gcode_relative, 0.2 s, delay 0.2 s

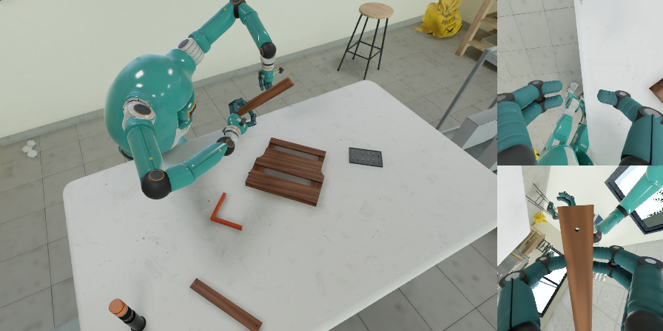R 431 17 259, 5 100 3, -71 1 70, 30, tips 0 -25 129, 12 22 130, -12 22 130. L 440 300 122, 1 0 -100, 57 -82 0, 46, tips 0 32 129, 12 -31 131, -12 -31 131. Base. Camera 743 -926 1065, -20 61 -77, 95 30 -1

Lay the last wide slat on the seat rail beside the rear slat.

T1 G91 G1 X4.6 Y-5.5 Z-5.7 A-4.1 B2.2 C-0.3 S14.9
